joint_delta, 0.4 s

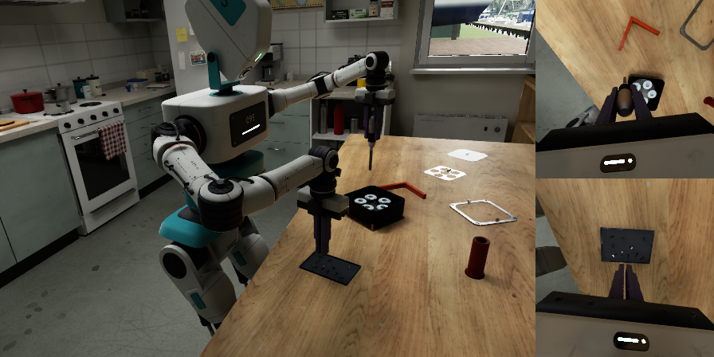R joints 79 34 -84 108 -99 93 -3, 418 -116 85, 1 0 -100, 97 -23 1, 5. L joints 100 70 -77 100 98 -111 108, 421 392 261, 0 -1 -100, 97 -25 1, 29. Torso joints 316. Base. Camera 705 -909 650, -45 80 -39, 88 47 -5

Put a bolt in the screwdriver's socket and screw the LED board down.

R493429479374483470296502 L501500501500501499501471 B500500500
